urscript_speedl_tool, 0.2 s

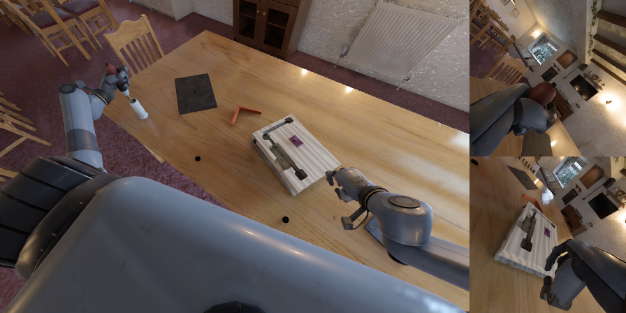R 336 522 159, 20 98 9, -18 -5 98, 1, tips 17 34 107, 25 59 109, 6 44 75, -13 40 67. L -429 429 615, 87 3 49, 49 0 -87, 0, tips 38 -59 104, 24 -37 72, 6 -37 72, -12 -32 67. Base. Head 21 62. Camera 648, 0 89 47, 100 0 0

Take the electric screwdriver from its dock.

speedl(in_tool([0.000, 0.000, 0.000, 0.00, 0.00, 0.00]), a=5) # right
rq_move(253) # right
set_thumb([0.000, 0.000, 0.000]) # right
set_index([0.000, 0.000, 0.000]) # right
set_middle([0.000, 0.000, 0.000]) # right
set_ring([0.000, 0.000, 0.000]) # right
speedl(in_tool([0.160, 0.002, -0.002, 0.00, 0.00, 0.00]), a=5) # left
rq_move(255) # left
set_thumb([0.000, 0.000, 0.000]) # left
set_index([0.000, 0.001, -0.008]) # left
set_middle([0.000, 0.000, 0.000]) # left
set_ring([0.000, 0.000, 0.000]) # left
set_base([0.000, 0.000, 0.00])
set_head([0.00, 0.00])
